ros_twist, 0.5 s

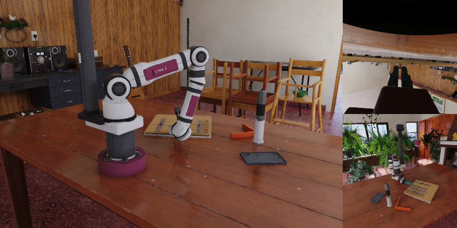R 365 35 38, 71 65 -28, -67 74 1, 6. Camera -596 -710 457, 75 60 -28, 63 -78 -1

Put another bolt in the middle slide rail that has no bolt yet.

twist: {linear: {x: -0.001, y: -0.001, z: -0.004}, angular: {x: 0.00, y: 0.00, z: 0.00}}
gripper: {position: 0.000}
